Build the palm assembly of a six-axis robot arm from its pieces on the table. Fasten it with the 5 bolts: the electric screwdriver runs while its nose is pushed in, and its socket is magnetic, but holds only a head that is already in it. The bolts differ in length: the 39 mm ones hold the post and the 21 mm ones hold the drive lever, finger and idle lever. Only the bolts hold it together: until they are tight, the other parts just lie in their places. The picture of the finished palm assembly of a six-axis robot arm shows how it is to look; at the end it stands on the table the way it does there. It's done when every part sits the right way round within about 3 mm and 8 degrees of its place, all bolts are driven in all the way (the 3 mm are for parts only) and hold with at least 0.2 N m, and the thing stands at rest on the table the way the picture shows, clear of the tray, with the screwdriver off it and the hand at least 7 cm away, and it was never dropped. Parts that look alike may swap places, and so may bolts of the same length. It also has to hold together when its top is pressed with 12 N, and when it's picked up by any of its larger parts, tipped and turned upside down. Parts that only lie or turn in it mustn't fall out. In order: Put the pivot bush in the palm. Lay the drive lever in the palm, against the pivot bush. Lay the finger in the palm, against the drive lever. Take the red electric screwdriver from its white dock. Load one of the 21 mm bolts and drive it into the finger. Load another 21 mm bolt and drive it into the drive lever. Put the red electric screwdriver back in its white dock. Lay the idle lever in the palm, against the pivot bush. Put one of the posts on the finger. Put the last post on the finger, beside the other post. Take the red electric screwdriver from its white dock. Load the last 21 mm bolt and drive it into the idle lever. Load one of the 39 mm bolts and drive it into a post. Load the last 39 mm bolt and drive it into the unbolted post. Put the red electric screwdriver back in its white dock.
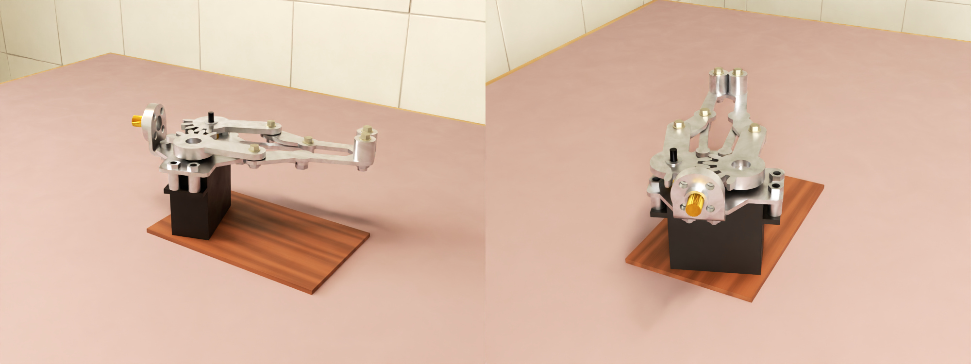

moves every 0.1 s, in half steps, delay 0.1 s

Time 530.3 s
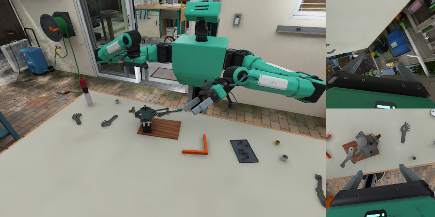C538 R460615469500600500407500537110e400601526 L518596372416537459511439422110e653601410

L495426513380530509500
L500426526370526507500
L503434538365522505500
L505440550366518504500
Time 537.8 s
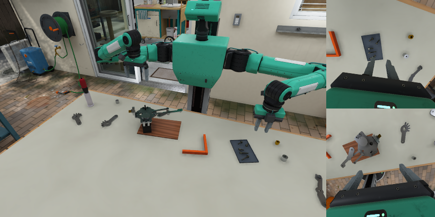C538 R460615468500600500407500537110e400600526 L614652397500600500596500472033e695603443

L583568514500496500500
L582568512500494500500
L580568513500494500500
L575562513500496500500e524510555
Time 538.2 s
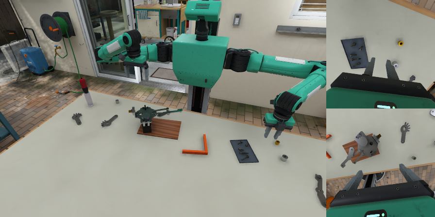C538 R460615468500600500407500537110e400600526 L631667400499600500597501475033e704605458

L567554512499496498500
L552540510
L536526508500498500500
L520516506500498500500
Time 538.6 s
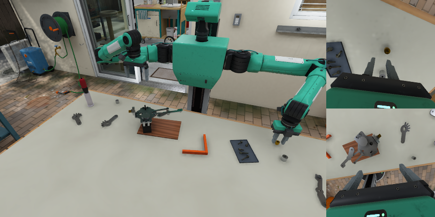C538 R460614468500600500407500537110e400601526 L646679402500600500598500478033e708606469

hold
L501500502
hold
hold
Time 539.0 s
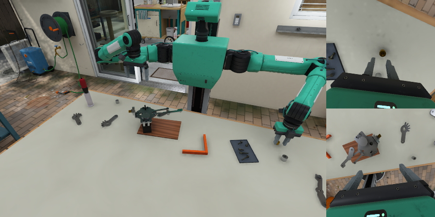C538 R460615468500600500407500537110e400601526 L648681402499600500598500479033e709606471

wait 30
L501496508
L505496515
L505500522
L506504524498498501500e506506519
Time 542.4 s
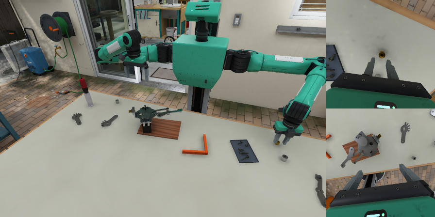C538 R460615468500600500407500537110e400601526 L649681404500600500598500479033e710606472

Re499494503 L505506522
L505508517e503504512
Re499496503 L502508510
L500508504e499512498
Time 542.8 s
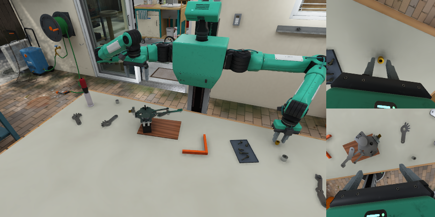C538 R460615469500600500407500537110e400601526 L650683408499600499598501480033e711605476

L499502503
L502502504
hold
hold
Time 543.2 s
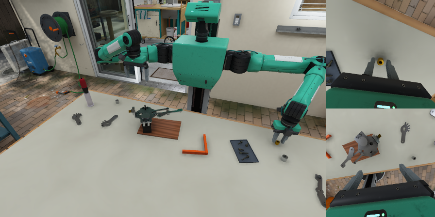C538 R460614468500600500407500537110e400601526 L650684408499600499598501480033e711607476

L498498501500500500482
hold
hold
L501498502500500500494
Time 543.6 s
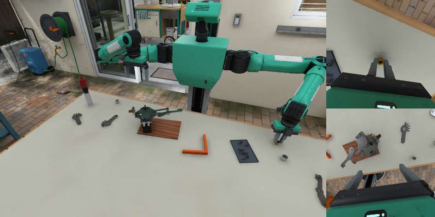C538 R460615468500600500407500537110e400601526 L650684408499600499598501480019e711607476

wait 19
R503498503499500498460e501492502 L499496503
R512496501500498496460 L496490502
R523494503500494491460e502488495 L490480502503498501500
R536492502501492487460 L479468503504496505500e499506492
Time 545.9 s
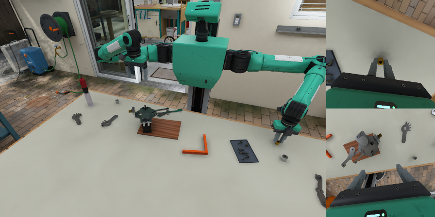C538 R461614468501600500407501536082e400600526 L650683408499600499598501480019e711606476

R550488500499490483470e506496480 L462456503505492511500
R565486498499488478500 L444448507507488516500
R572480495499486472500 L429440507511486519500
R574480494500484470500 L415440506514484522500
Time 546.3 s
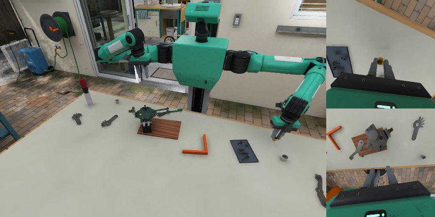C538 R472612468513599501405512530034e401599522 L642675409492600503599508486019e710608474

R573480492499484468500 L409440507516480526500
R572478490497484469500e510508467 L406440509517480528500
R570478489497484469500 L406440510517480528500
R563478483494486467500 L406438510516482526500
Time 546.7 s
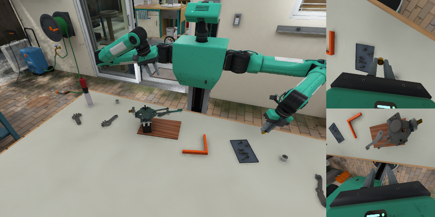C538 R488608466535594503408534518034e404601514 L624662410474596512596526501019e707607466

R557478480494486467500 L406438510518482527500
R550476476493486468500 L407438508520482526500
R544476472493486468500 L409438507520482526500
R538476466492488466500 L408436510521484523500
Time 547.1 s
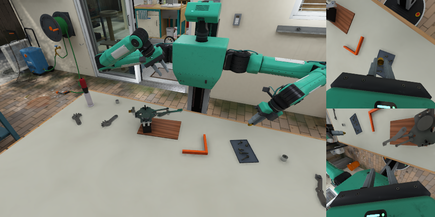C538 R500603461555584505416554507034e407605507 L604650411455587519589542518019e703606457

R530476463490488467500e512532477 L408434510521484523500
R524476459490488467500 L409434507522484525500
R519474454490488467500 L409436507524484524500
R513476451490490467500 L411438506526486524500e466490452
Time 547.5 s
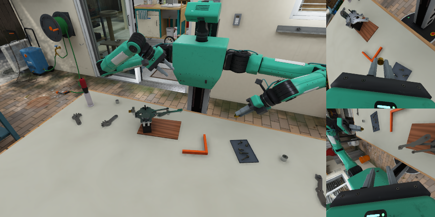C538 R507598453573569506432573495034e409612501 L585636413438574526577552536019e698606447

R507476447488492468500 L409438507526488524500
R501474443486492469500 L409436507526488524500
R498474440488492468500 L410436509525488522500
R492472436488494468500 L412434508525488522500e456492454
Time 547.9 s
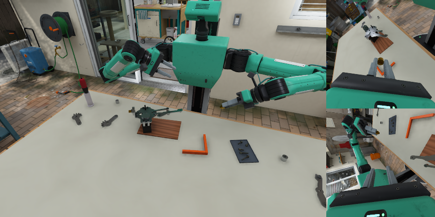C538 R509593441586550507451586484034e414620495 L565623414424557532564555553019e690604437

R487474436486494469500 L412434508528490523500
R486476438487494471500 L412434508528490523500
R486478443488496473500 L411436506527492523500e444500452
R487480451490498478500 L411434506528492523500
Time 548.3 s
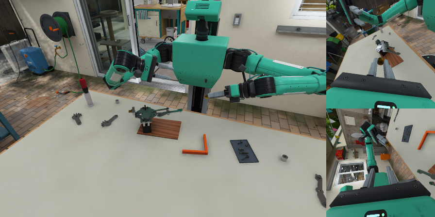C538 R507588427595530508473593475034e420627488 L547609415414538535551552568019e680603427

R489484465493498484500 L412434508529494520500
R492488477494500487500 L414434509529496520500
R494492487497500493500 L421438509527496521500
R498494496498500496500 L430446505523496518500e439512466
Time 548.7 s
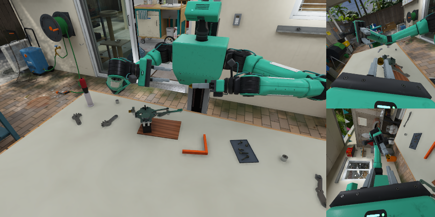C538 R504585418598518508486594469034e425630484 L528596416409517538541543580019e667604417

R501496502 L445458504519498514500
L463468505513498510500
L478482505510500507500
hold
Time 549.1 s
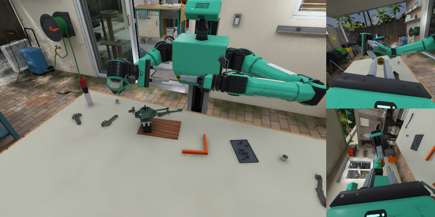C538 R504584417598516508487594468034e426630483 L515587417407502537536535587019e656606411

L499496503
hold
hold
hold
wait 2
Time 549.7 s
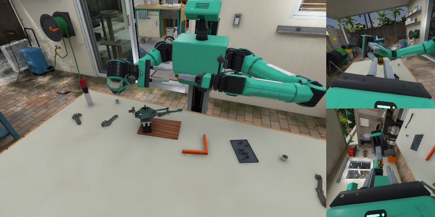C538 R504584417598516508487594468034e426630483 L514586417407500538535534587019e655606410

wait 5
R505500502
R512500503
R523502503
R530504504500502500500
R533504505
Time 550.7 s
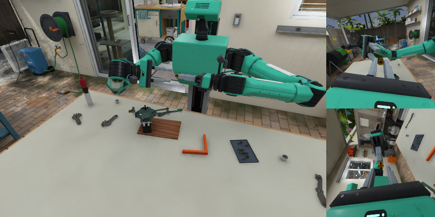C538 R506585417598516508487594468034e426631483 L514586417407500538535534587019e655606410

R528502505
R521502504
R514502503
hold
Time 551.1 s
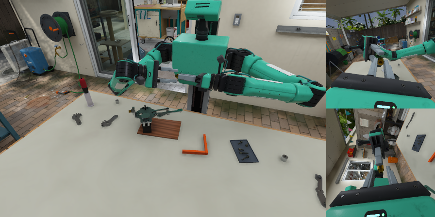C538 R513586417598516508487594469034e428632482 L514586417407500538535534587019e655606410

hold
R499498503498500501480
hold
hold
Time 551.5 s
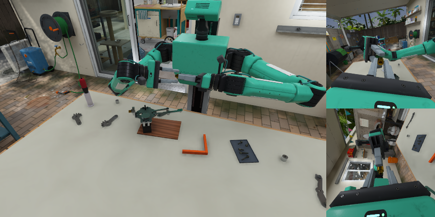C538 R513586417598516507487594468030e428632481 L514586417407500538535534587019e655606410

hold
hold
R501498502500500500492
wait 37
L499500503500500500515
L499500503500500500513
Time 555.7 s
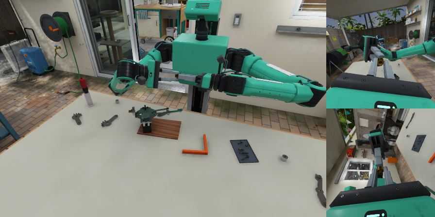C538 R513586417598516508487594468019e428632481 L514586417407500538535534587019e655606410

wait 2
R500498504
L505498502
L509496500
L517498495
